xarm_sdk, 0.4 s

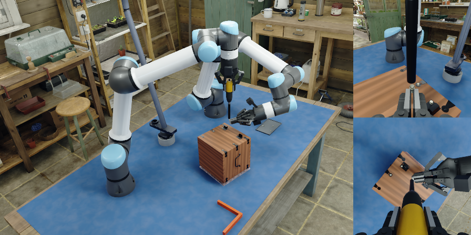R 416 50 460, 0 -1 -100, 89 47 -1, 29. L 434 66 269, -74 -62 -27, -64 77 0, 2. Camera 1166 -1089 1183, -59 60 -54, 75 65 -10
right.set_servo_cartesian([416.3, 50.4, 460.1, -179.5, 0.4, 117.7])
right.set_gripper_position(293)
left.set_servo_cartesian([434.5, 66.0, 268.5, 179.4, -74.5, -139.4])
left.set_gripper_position(19)

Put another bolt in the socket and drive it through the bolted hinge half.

right.set_servo_cartesian([417.4, 52.0, 456.1, -179.5, 0.4, 118.2])
right.set_gripper_position(195)
left.set_gripper_position(0)
